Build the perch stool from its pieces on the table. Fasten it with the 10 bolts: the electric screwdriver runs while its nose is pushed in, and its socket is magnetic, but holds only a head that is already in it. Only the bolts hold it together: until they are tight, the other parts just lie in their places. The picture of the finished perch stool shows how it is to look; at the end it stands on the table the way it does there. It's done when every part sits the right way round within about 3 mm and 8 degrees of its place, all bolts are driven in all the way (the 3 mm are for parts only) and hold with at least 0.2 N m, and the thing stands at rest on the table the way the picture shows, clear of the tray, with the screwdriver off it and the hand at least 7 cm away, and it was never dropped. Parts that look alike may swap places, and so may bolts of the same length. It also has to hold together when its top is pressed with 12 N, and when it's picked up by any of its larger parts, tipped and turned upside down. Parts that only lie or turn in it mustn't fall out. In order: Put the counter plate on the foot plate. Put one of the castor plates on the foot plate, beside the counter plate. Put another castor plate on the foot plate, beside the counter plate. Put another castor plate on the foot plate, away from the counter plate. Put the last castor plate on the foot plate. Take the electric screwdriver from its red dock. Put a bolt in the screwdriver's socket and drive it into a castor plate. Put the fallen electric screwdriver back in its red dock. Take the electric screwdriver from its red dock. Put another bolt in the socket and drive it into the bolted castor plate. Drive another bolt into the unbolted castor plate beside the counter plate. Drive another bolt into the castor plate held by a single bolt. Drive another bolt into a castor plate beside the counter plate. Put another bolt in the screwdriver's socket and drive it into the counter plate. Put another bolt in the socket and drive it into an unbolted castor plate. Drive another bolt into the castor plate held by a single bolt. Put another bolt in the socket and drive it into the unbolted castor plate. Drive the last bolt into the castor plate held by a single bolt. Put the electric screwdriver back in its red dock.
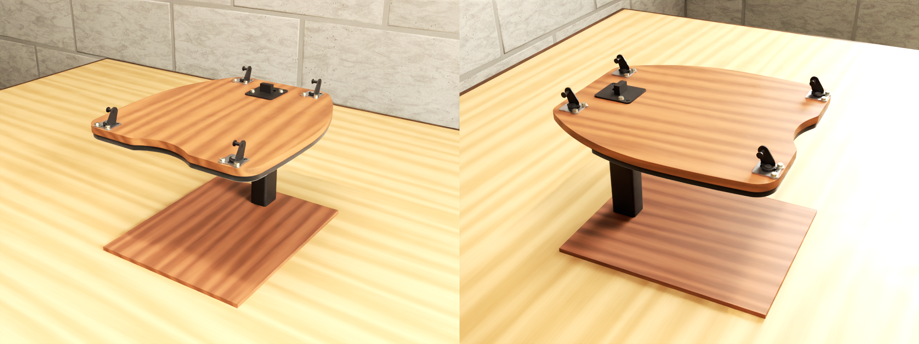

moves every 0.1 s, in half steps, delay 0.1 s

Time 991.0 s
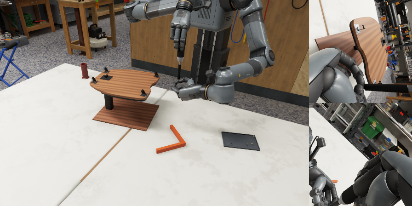C532 R524564463496600492467491406017t509530622i525565624m506561624r486543557e471548551 L524603464468492594581445523000t517460607i524449609m506456566r487459559e622585490

R498500498500498500500
R493498495
R491498495
R496498500t509532487 L500498502
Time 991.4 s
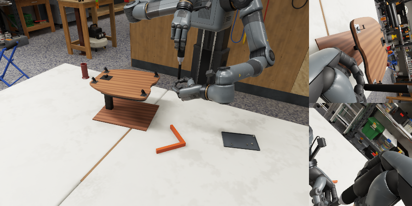C532 R524564463496600492468491406017t509530622i525565624m506561624r486543557e471548551 L524603464468492594581445523000t517460607i524449609m506456566r487459559e622584490

R501498506
R505498509
R507500509
R503500504
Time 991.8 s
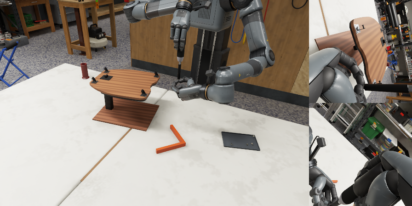C532 R524564464496600492468491406017t509530622i525565624m506561624r486543557e471548551 L524603464468492594581445523000t517460607i524449609m506456566r487459559e622585490

R498498500
R493498495
R493498495
hold
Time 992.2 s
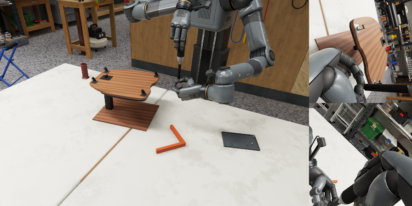C532 R523564463496600492468491406017t510530622i525565624m506560624r486543557e470548551 L524603464468492594581445523000t517460607i524449609m506456566r487459559e622585490

R501498504
R505498507
R507498505
hold
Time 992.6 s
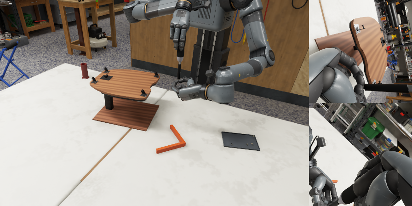C532 R524564464496600492468491406017t510530622i525566624m506561624r486543557e471548551 L524603464468492594581445523000t517460607i524449609m506456566r487459559e622585490

R500500498
R498500498500490500500
R498498500500474500500
R498498502500466500500
